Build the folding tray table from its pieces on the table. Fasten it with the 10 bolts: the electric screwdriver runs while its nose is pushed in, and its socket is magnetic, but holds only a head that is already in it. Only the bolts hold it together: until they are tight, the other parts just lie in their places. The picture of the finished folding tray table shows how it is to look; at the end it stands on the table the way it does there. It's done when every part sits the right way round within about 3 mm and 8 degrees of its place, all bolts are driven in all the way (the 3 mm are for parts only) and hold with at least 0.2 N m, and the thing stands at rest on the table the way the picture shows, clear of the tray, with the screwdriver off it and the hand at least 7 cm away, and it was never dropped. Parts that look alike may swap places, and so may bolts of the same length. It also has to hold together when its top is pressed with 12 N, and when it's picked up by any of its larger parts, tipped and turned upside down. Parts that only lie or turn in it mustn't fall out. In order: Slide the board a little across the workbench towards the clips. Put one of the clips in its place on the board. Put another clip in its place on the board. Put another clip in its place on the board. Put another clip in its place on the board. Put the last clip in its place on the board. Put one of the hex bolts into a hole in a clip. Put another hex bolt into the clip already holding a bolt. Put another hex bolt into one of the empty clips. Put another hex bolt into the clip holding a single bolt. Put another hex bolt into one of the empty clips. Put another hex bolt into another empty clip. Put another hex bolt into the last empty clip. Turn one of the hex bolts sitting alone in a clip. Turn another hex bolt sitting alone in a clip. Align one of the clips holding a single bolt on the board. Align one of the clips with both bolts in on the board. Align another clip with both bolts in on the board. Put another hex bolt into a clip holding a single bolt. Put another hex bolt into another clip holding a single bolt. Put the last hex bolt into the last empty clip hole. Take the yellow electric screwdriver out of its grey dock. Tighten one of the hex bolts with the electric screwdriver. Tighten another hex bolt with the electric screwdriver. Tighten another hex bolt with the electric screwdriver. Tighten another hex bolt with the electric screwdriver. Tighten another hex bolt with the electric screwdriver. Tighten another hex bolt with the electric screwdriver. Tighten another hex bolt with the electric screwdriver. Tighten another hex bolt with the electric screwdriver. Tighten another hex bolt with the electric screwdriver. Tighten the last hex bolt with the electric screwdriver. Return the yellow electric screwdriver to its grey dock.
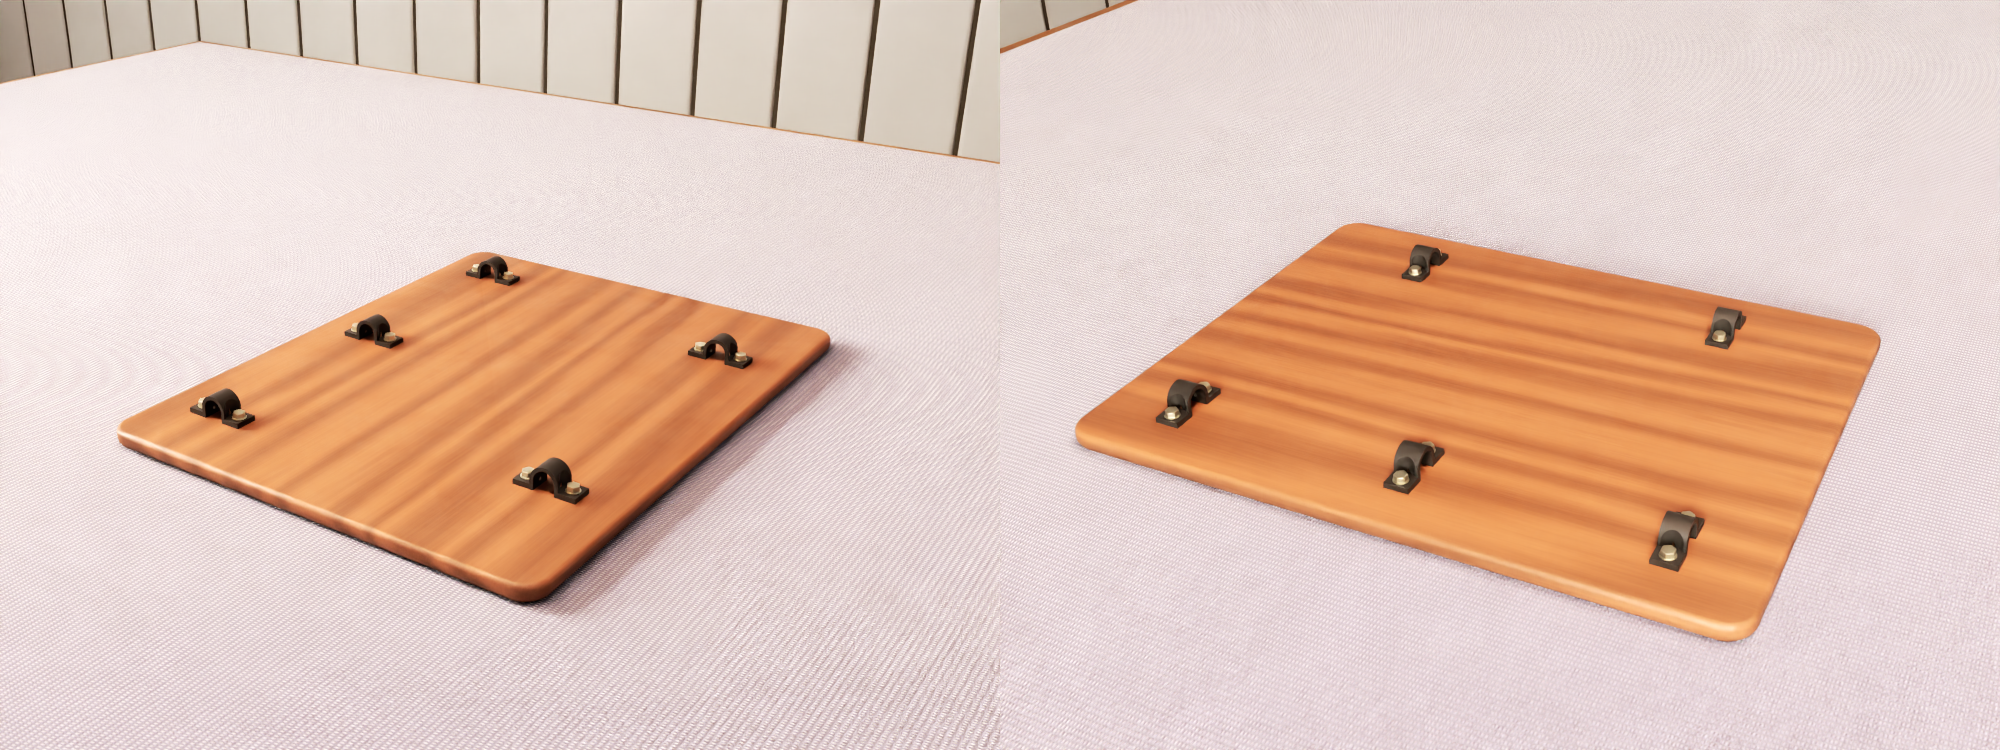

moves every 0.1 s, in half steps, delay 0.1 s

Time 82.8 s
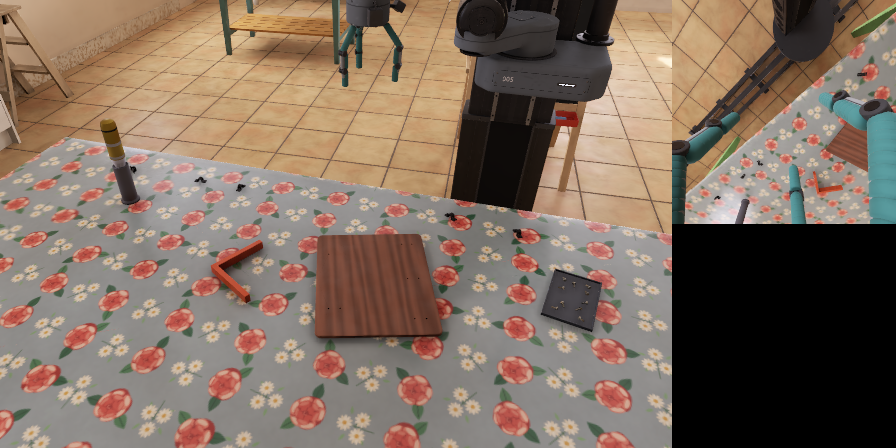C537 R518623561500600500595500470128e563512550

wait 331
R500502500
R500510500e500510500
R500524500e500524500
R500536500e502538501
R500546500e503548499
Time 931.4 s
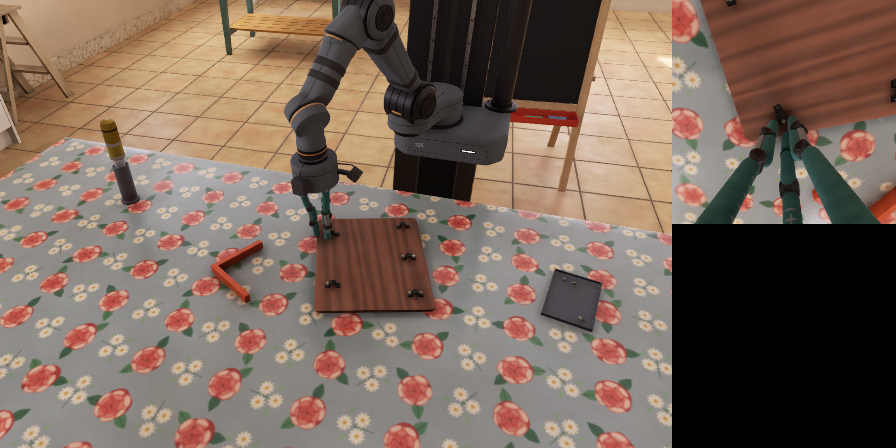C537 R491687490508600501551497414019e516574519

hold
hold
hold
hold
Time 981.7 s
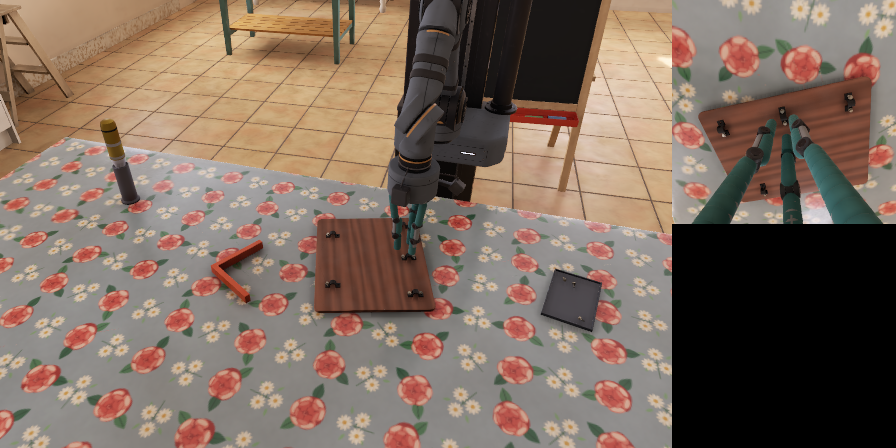C537 R537681469499600500551500414024e552569511

R499534497503498499500
R498532499
R498516499
hold
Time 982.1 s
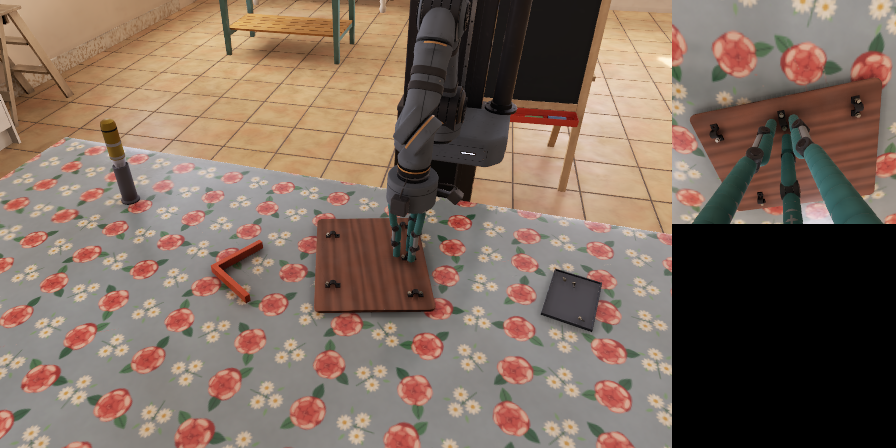C537 R537687468500600501552501414024e551572507

hold
hold
hold
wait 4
R500500500500500500486
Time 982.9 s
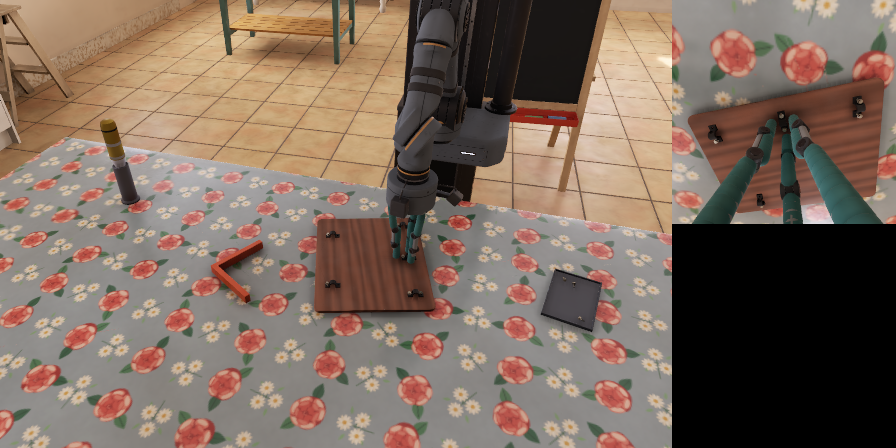C537 R537687468500600501552501414024e551572507

hold
hold
hold
hold
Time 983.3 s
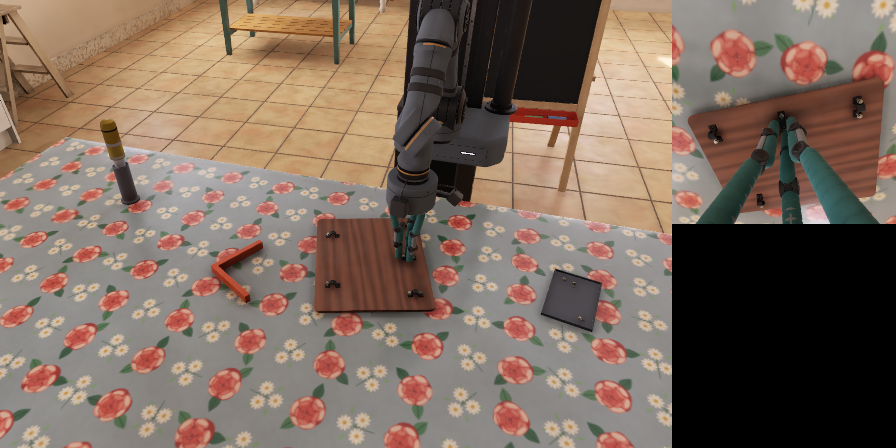C537 R537687468500600501552501414014e551572507

R500500500500500500495
hold
hold
hold
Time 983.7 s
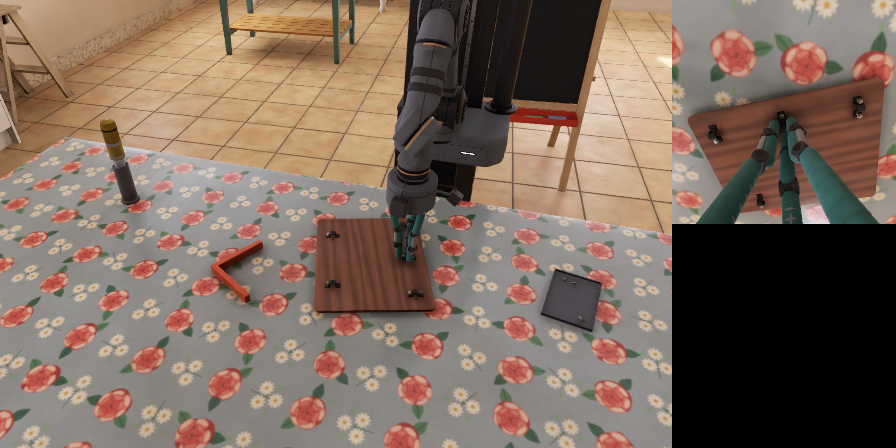C537 R537687468500600501552501414014e551572507

hold
hold
hold
hold
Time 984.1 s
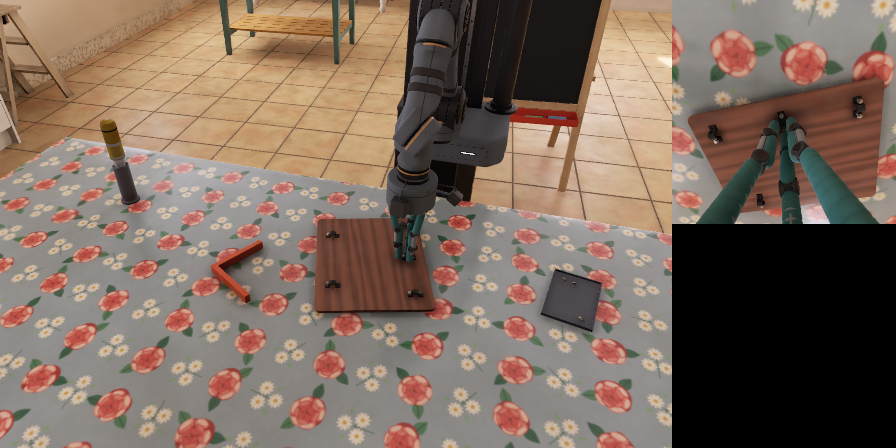C537 R537687468500600501552501414014e551572507

hold
hold
hold
hold
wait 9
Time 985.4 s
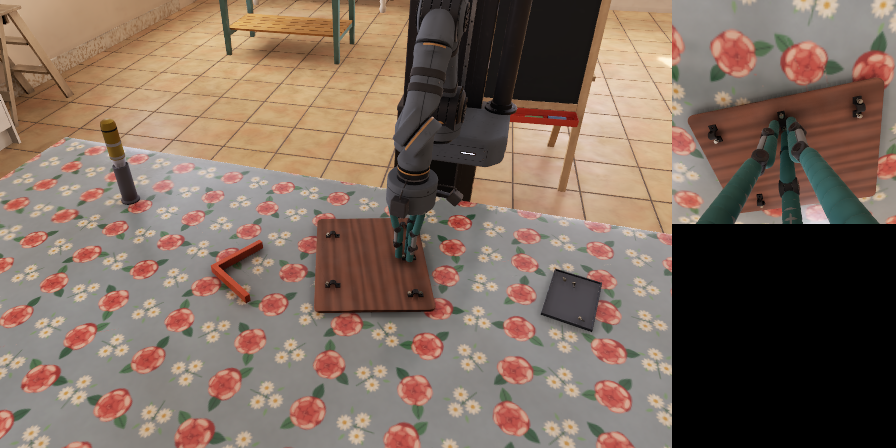C537 R537687468500600501552501414014e551572507

R500494500
R500490500e500490500
R500492500
hold
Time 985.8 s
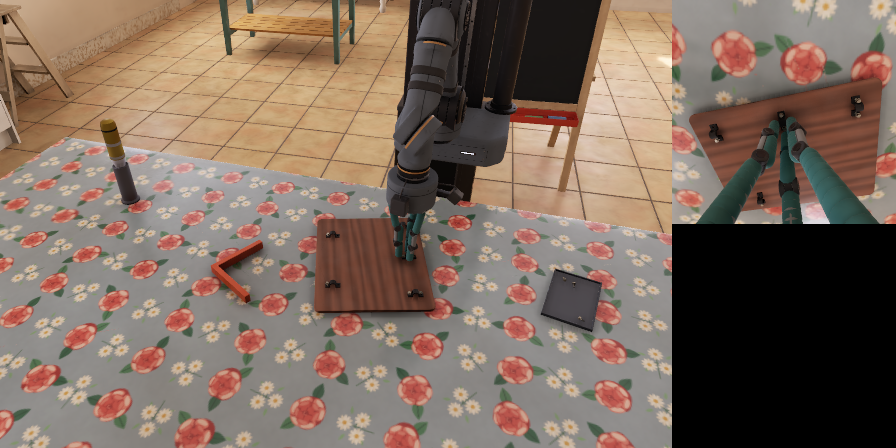C537 R537685468500600501552501414014e551570507

R500500500
hold
hold
hold
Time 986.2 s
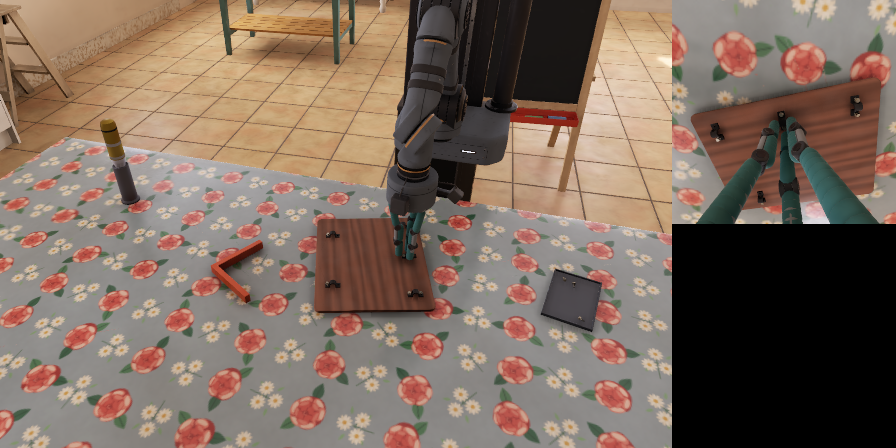C537 R537685469500600501552501414014e551570508

hold
hold
hold
hold
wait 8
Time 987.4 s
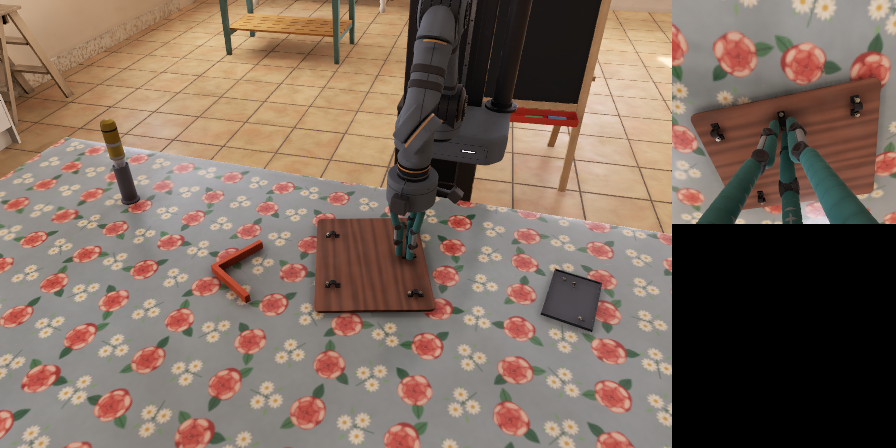C537 R537685468500600501552501414014e551570508

hold
hold
hold
hold
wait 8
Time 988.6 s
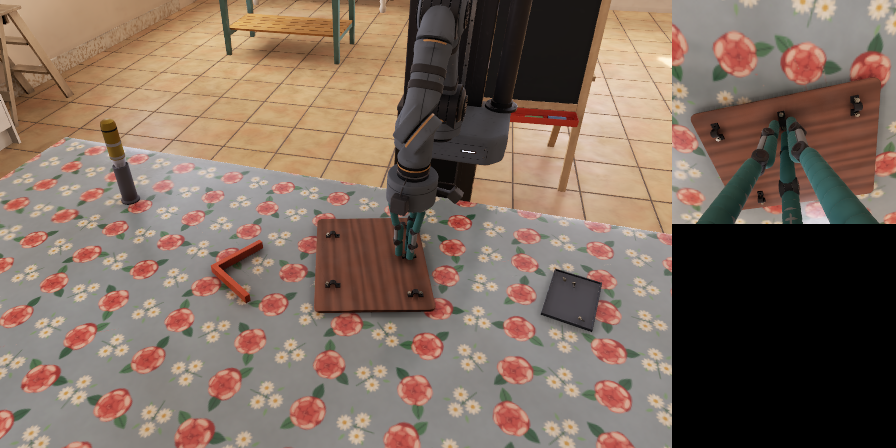C537 R537685468500600501552501414014e551570508

hold
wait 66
R498502499
hold
hold
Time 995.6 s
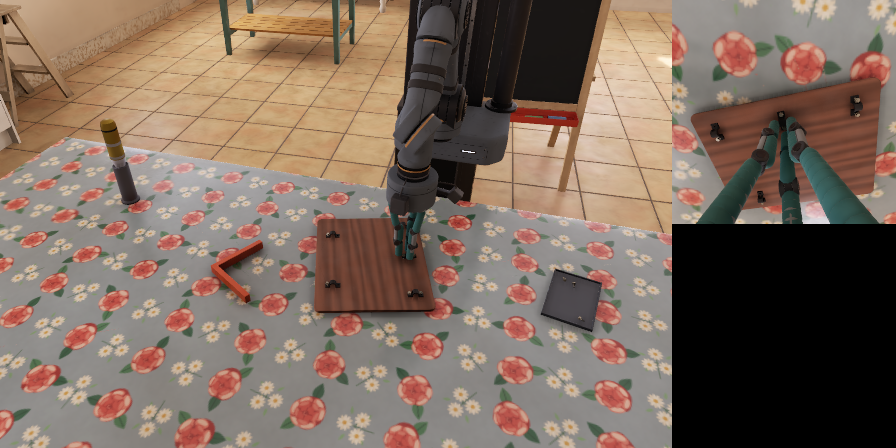C537 R537686468500600501552501415014e551570507

hold
hold
hold
hold
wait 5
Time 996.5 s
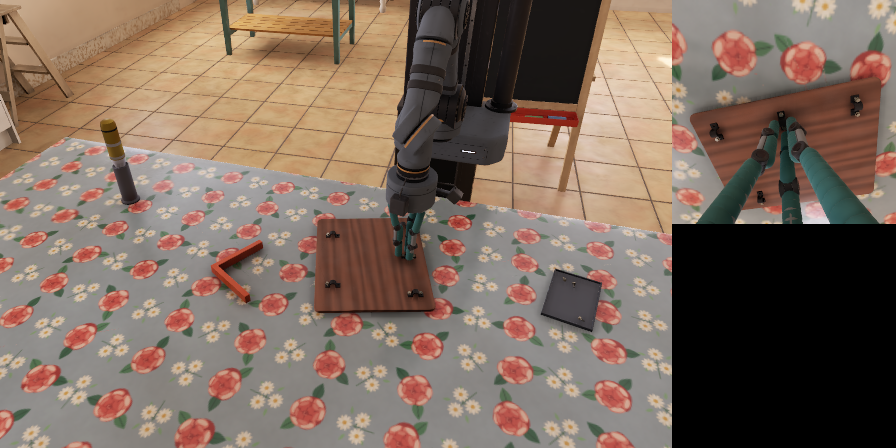C537 R537686468500600501552501414014e551570507

hold
hold
hold
hold
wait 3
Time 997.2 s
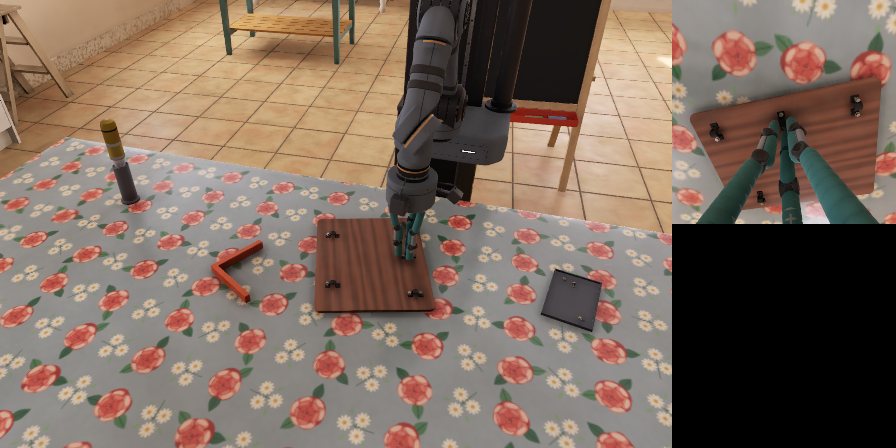C537 R537686468500600501552501414014e551570507

hold
hold
hold
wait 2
R500502500
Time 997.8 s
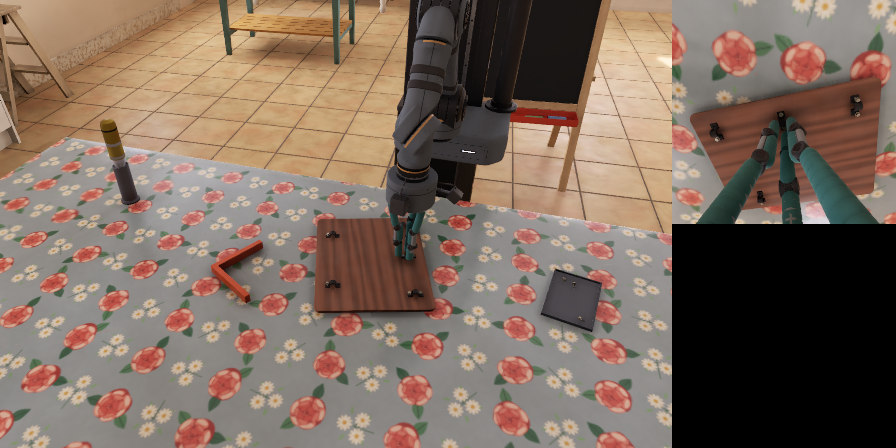C537 R537686468500600501552501414014e551570507

R500506500
R500510500
R500508500e501510503
hold
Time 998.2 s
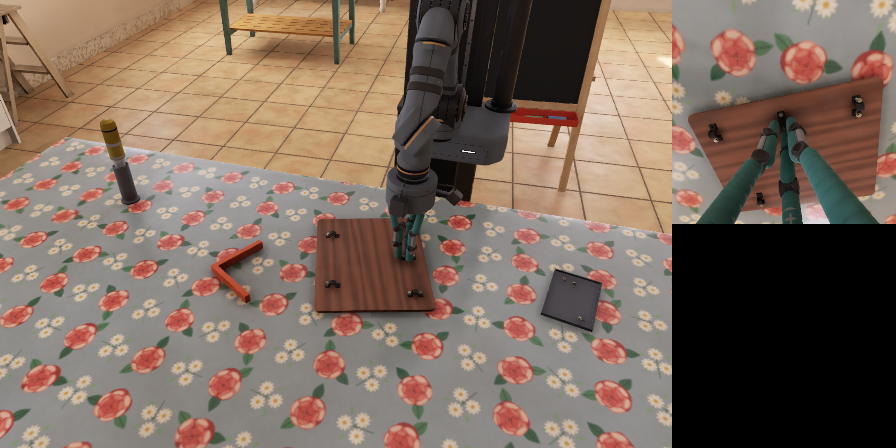C537 R537687468500600501552501415014e551571507

hold
hold
hold
hold
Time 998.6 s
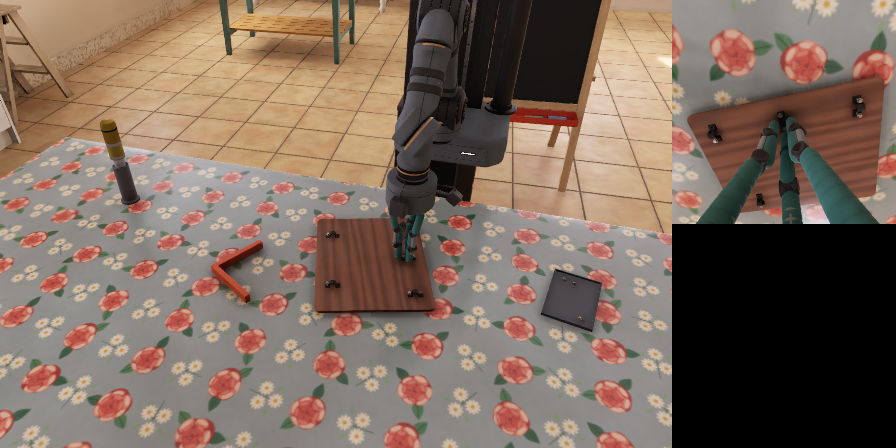C537 R537687468500600501552501414014e551572507

hold
hold
hold
hold
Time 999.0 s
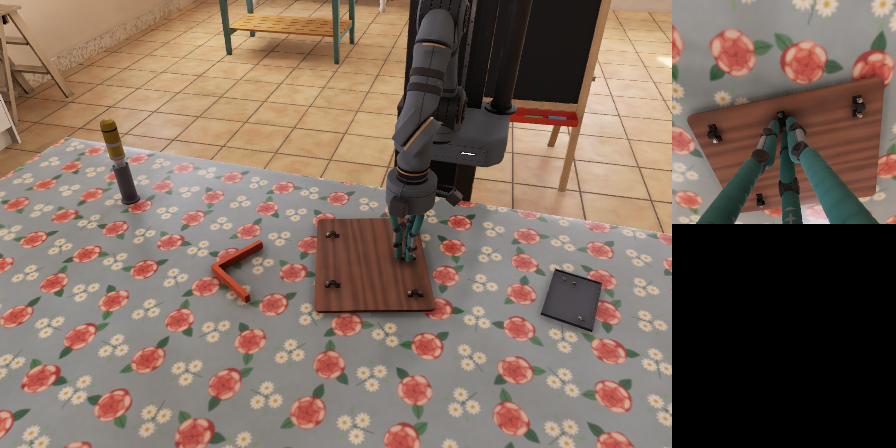C537 R537687468500600501552501414014e551572507

R500502500500500500514
R500502500500500500510
hold
hold
hold
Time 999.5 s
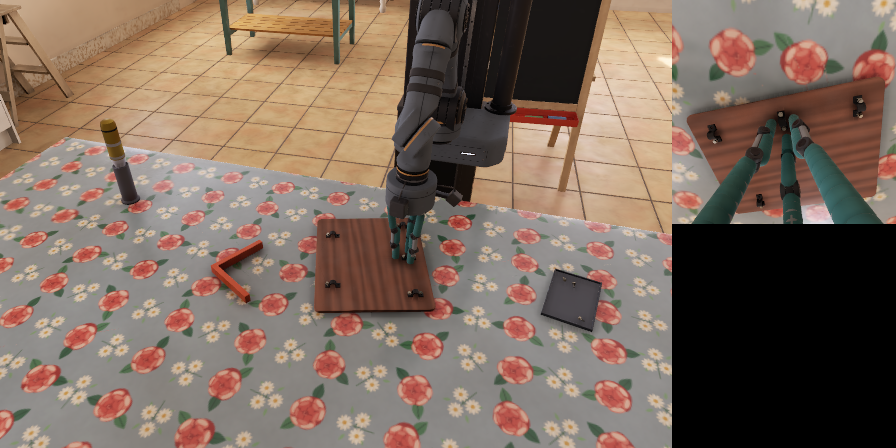C537 R537687468500600501552501414024e551572507

hold
hold
hold
hold
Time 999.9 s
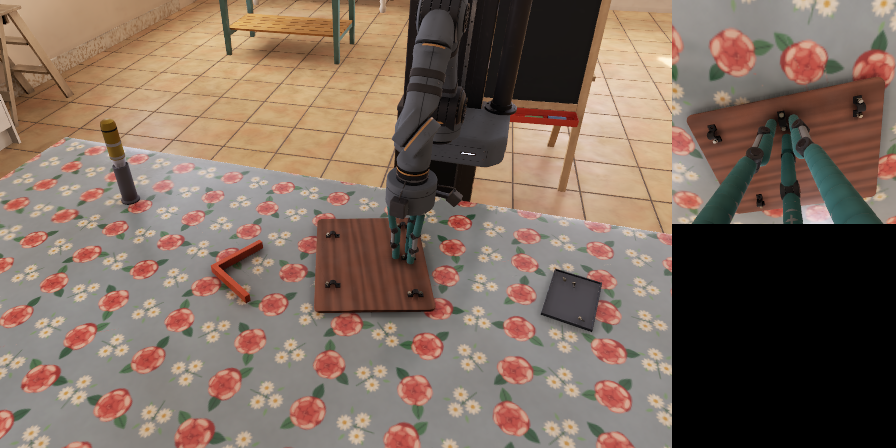C537 R537687468500600501552501414024e551572507

hold
hold
hold
hold
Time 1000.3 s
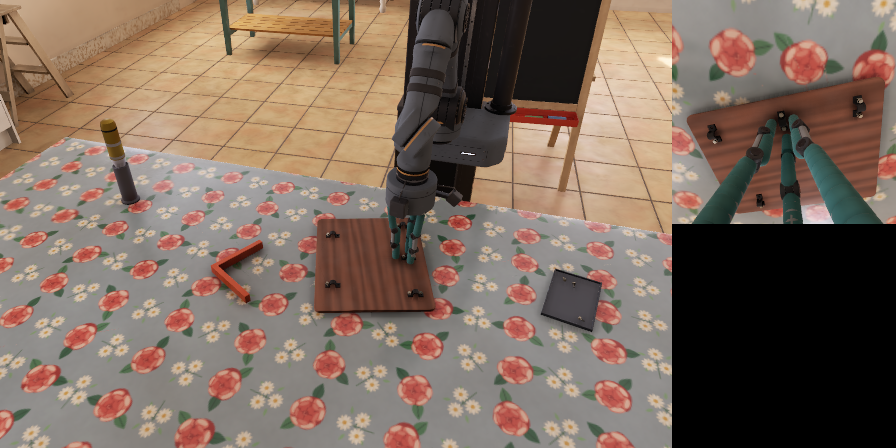C537 R537687468500600501552501414024e551572507

hold
hold
hold
hold
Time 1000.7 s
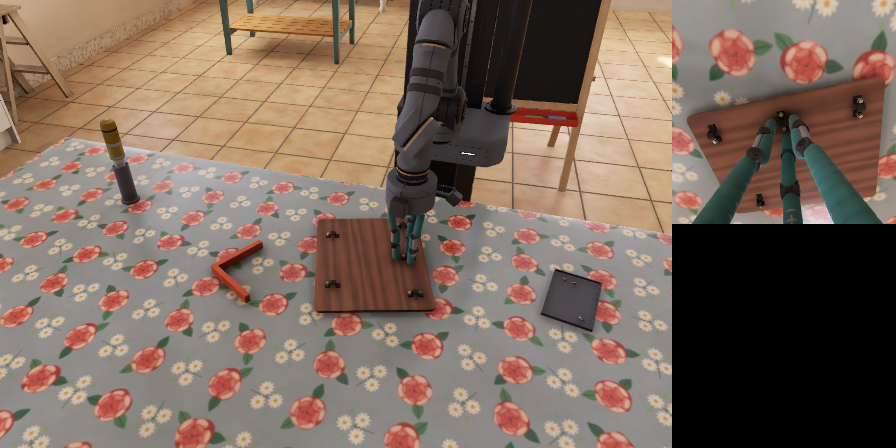C537 R537687468500600501552501414024e551572507

hold
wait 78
R500490500
R501476498
R499468477
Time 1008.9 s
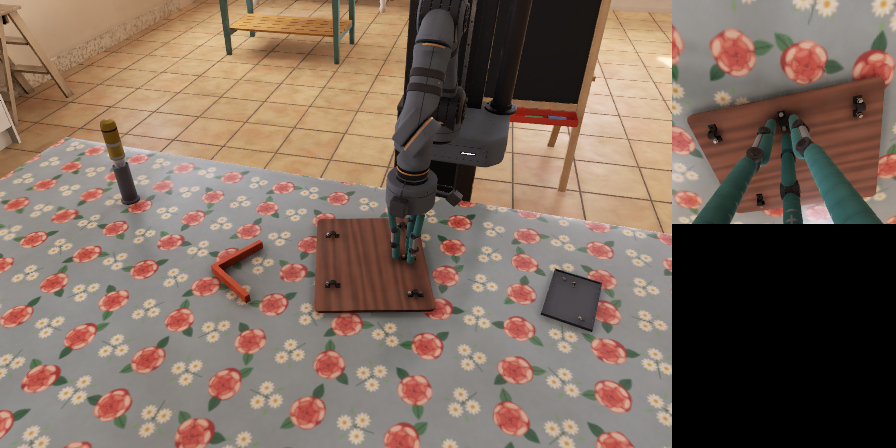C537 R537686468500600501552501414024e551571509

R500470448
R502482421500502500500
R504496409
R502500413
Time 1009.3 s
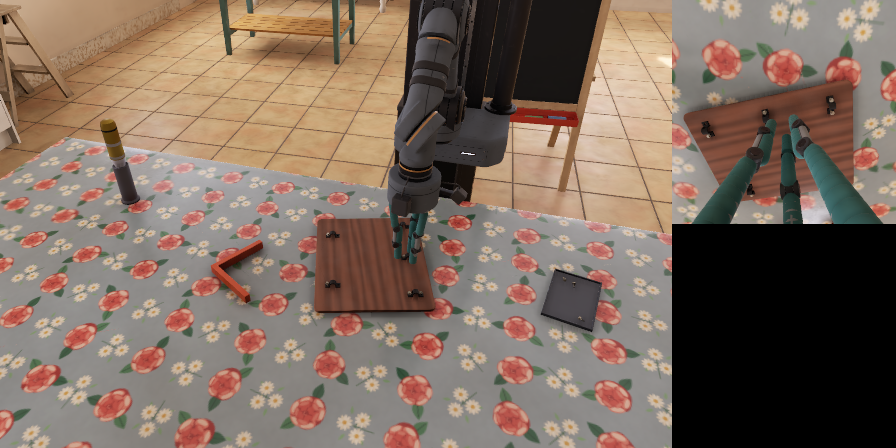C537 R537680456500600501551501414024e551576501

R497500422
R495500442
R499502462496500501500
R500502481
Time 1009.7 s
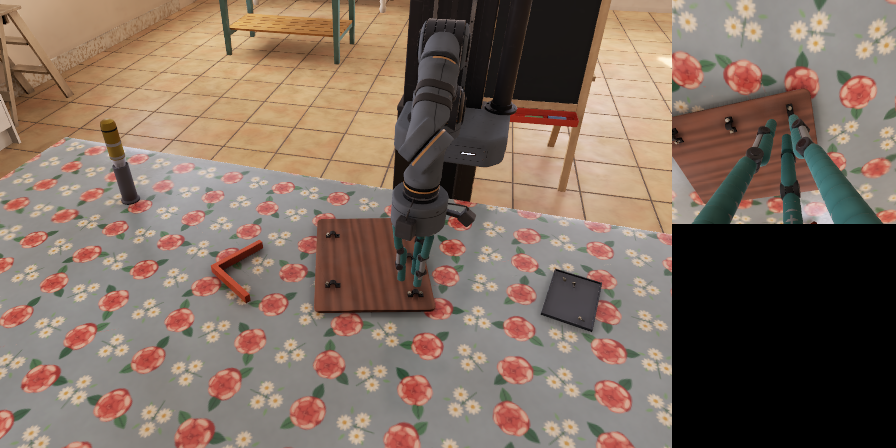C537 R537680441500600501551501414024e550583492

hold
hold
hold
hold
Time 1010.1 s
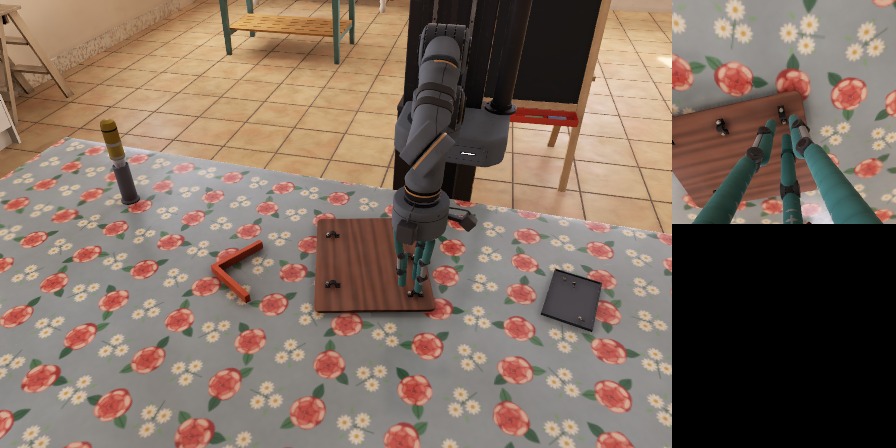C537 R537680440499600500551500414024e550583492

hold
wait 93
R500504500
R502518501
R504534501501502498500
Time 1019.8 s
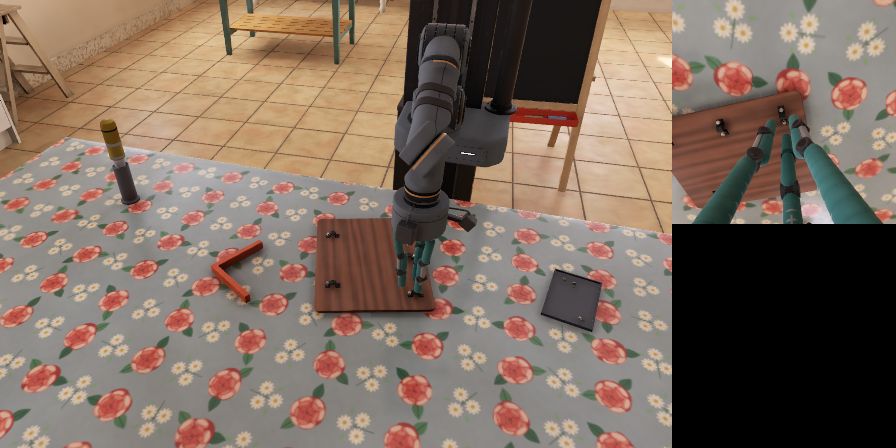C537 R537683440500600500551500414024e550583492

R504536501
R500520500e507508492
hold
hold
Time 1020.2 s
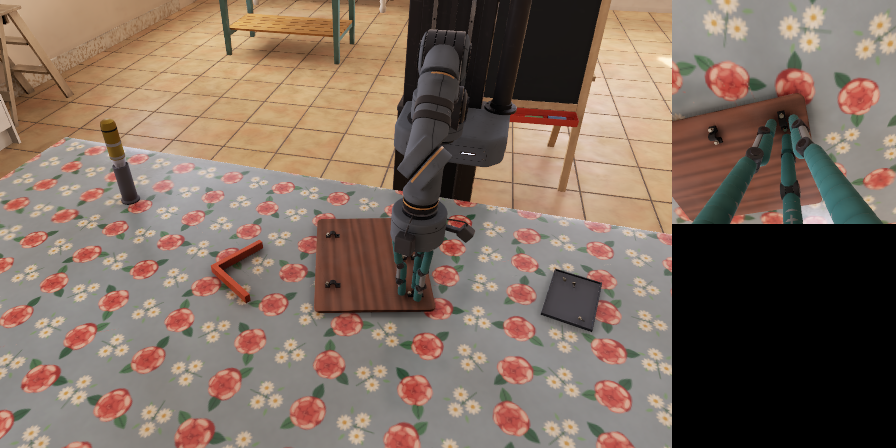C537 R538687440500600500550500413024e551585490

hold
hold
hold
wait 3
R500500500500500500486
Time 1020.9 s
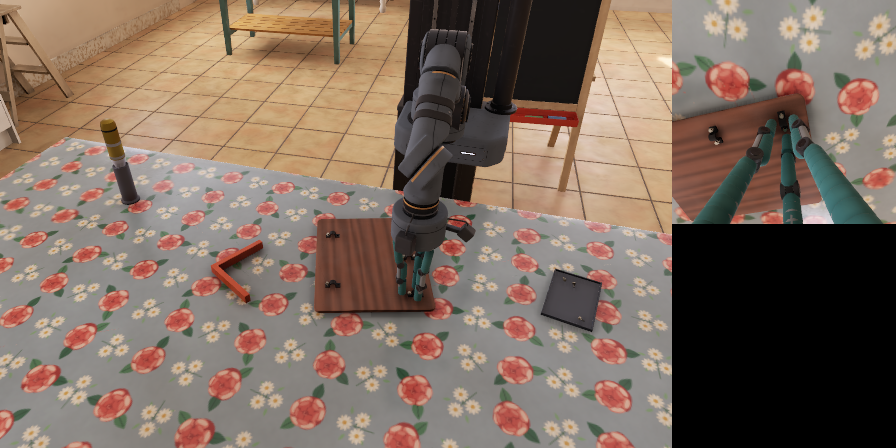C537 R538687440500600500550500413024e551585490

hold
hold
hold
hold
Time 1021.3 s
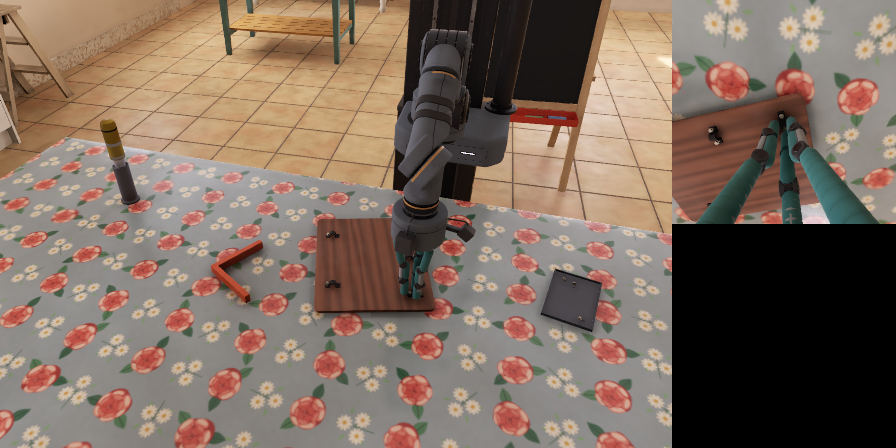C537 R538687440500600500550500414014e551585490

R500500500500500500495
hold
hold
hold
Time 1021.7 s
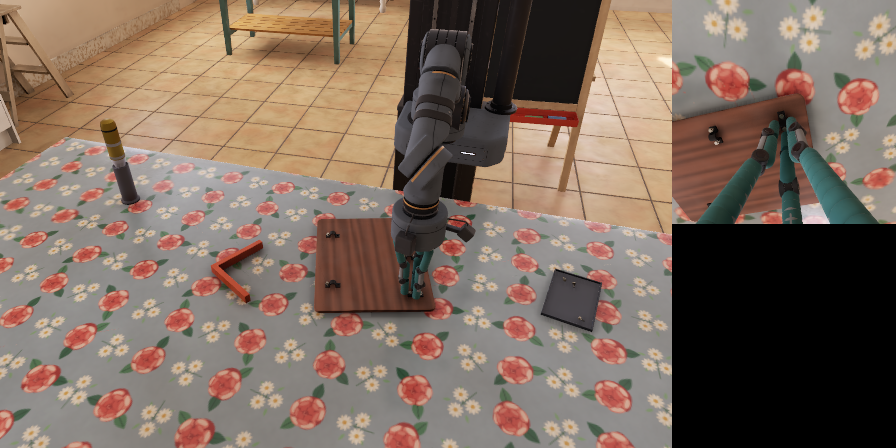C537 R538687440500600500550500414014e551585490

hold
hold
hold
hold
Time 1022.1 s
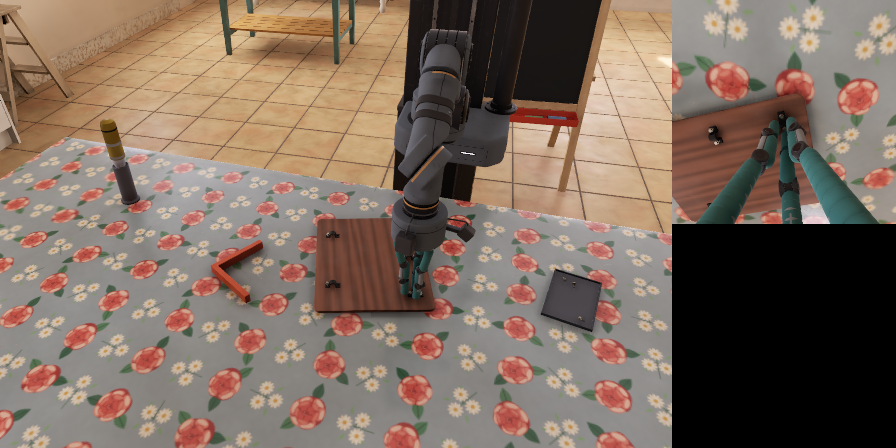C537 R538687440500600500550500414014e551585490

hold
hold
hold
hold
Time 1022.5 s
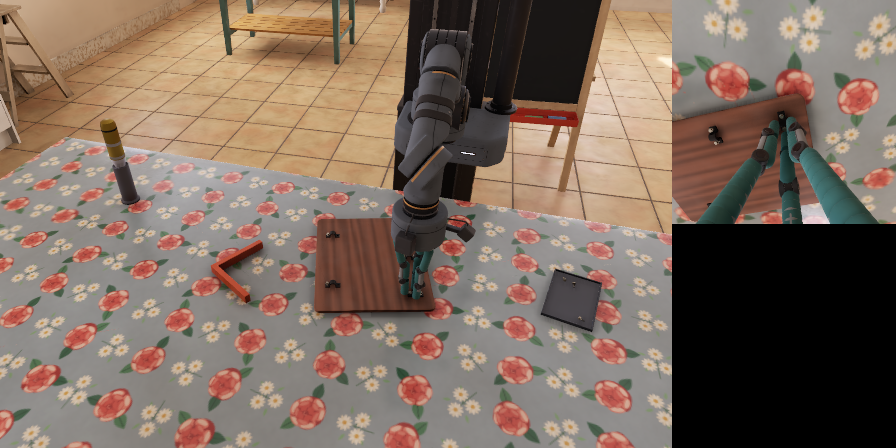C537 R538687440500600500550500413014e551585490

hold
hold
hold
hold
hold
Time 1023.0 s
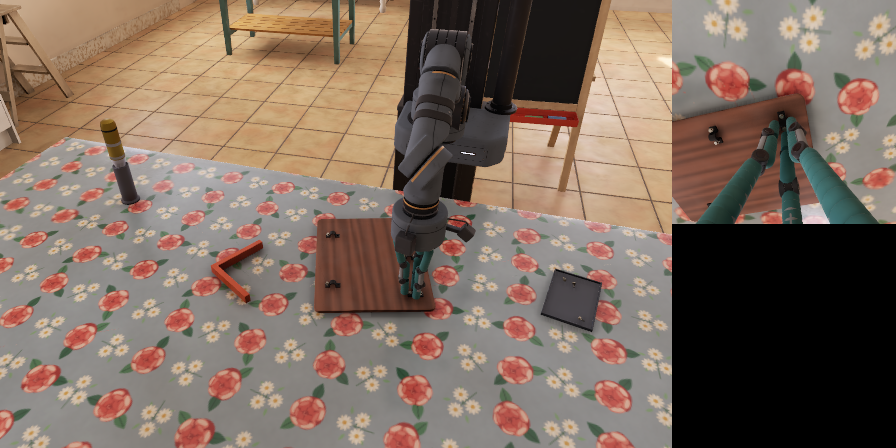C537 R538687440500600500550500414014e551585490

hold
hold
hold
R500498500
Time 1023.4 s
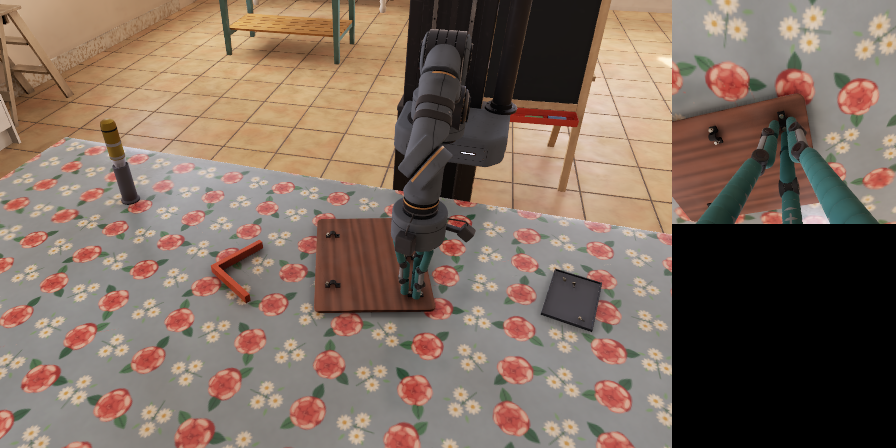C537 R538687440500600500550500414014e551585490

R500494500
R500490500
R500492500e498490499
hold
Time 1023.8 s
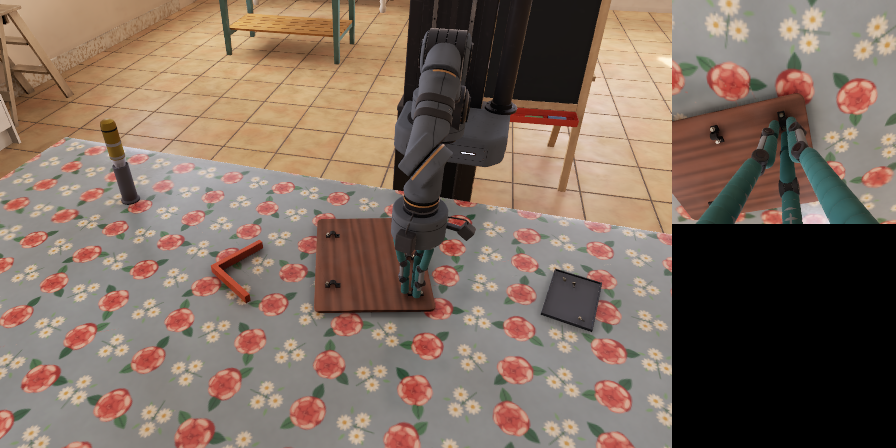C537 R538685440500600500550500413014e551584490

hold
hold
hold
hold
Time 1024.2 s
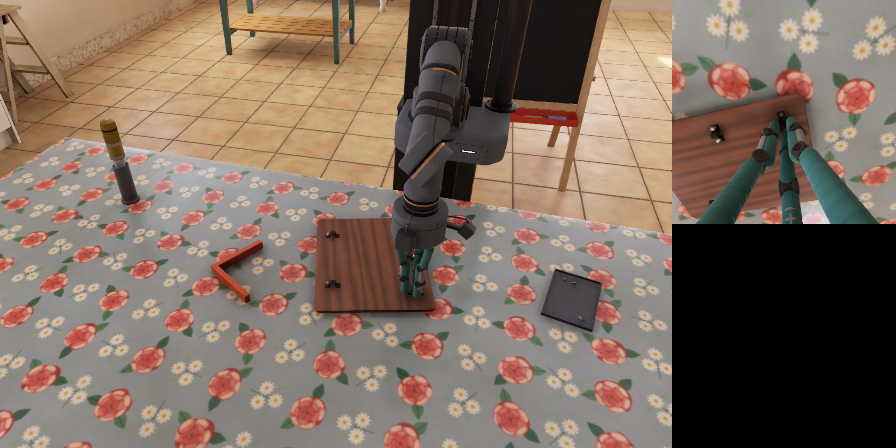C537 R538685440500600500550500414014e551584490

hold
hold
hold
hold
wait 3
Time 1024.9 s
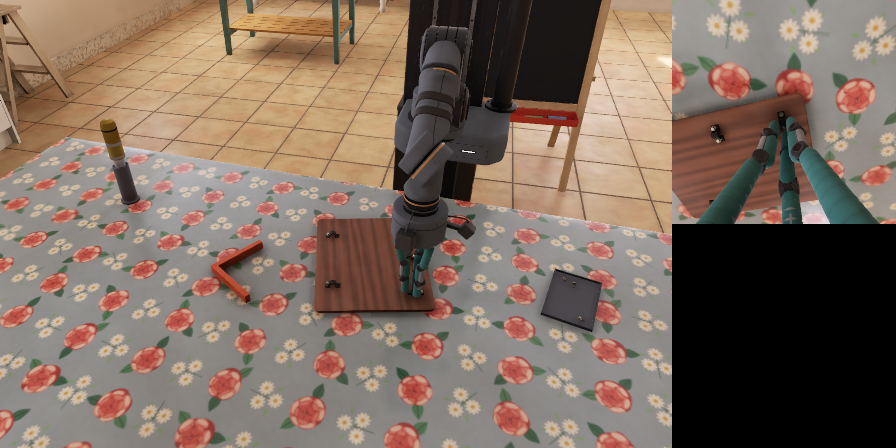C537 R538685440500600500550500414014e551584490

hold
hold
hold
hold
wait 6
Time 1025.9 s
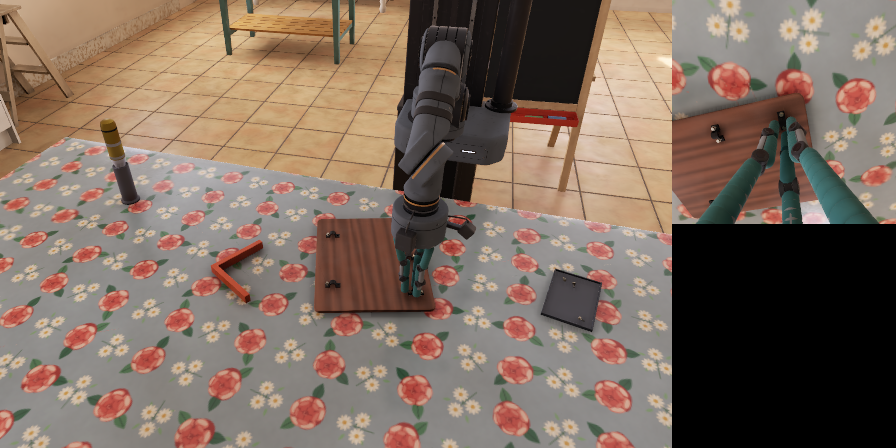C537 R538685440500600500550500413014e551584490

hold
hold
hold
hold
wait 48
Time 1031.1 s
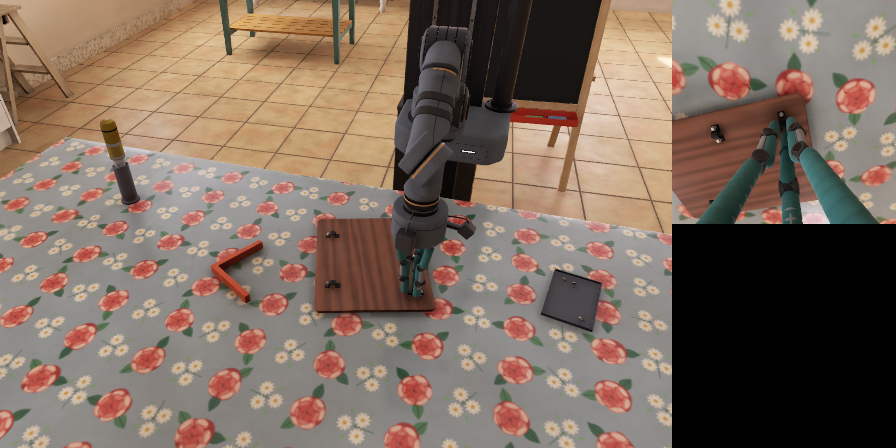C537 R538685440500600500550500414014e551584490

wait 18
R500502500501498503500
R498502499
hold
hold
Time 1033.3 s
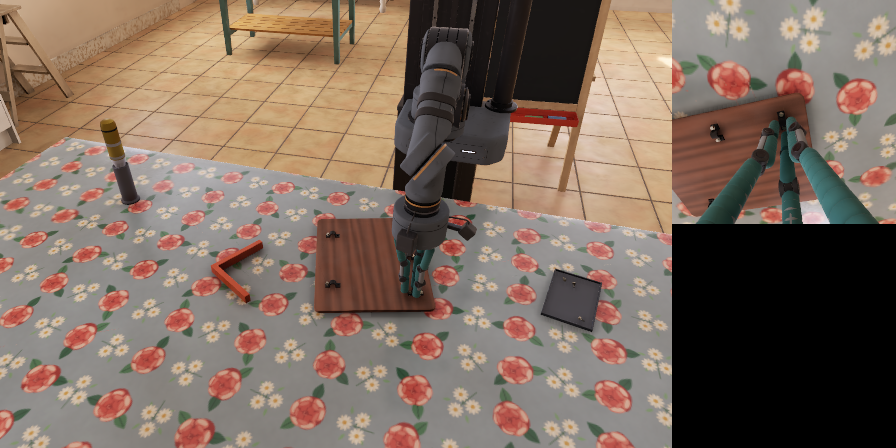C537 R537685440499600501551501414014e551584490

hold
hold
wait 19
R500504500
R500510500
